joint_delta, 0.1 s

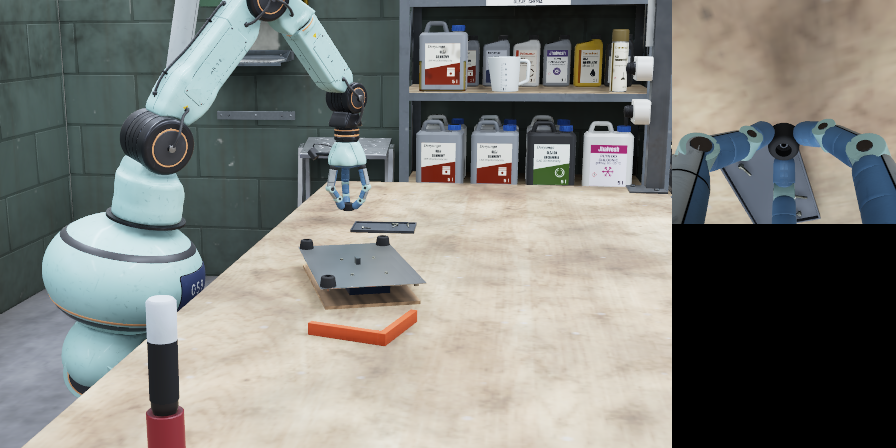R joints -48 24 107 -12 42 11, 298 355 813, 0 0 -100, 70 71 0, 20, tips 0 -17 147, 15 9 146, -17 10 147. Torso joints 155. Base. Camera 685 -1849 1244, -18 96 -21, 98 18 -1

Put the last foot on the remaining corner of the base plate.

R550468533505493448485t500506498i494496497m508494496 B500500500
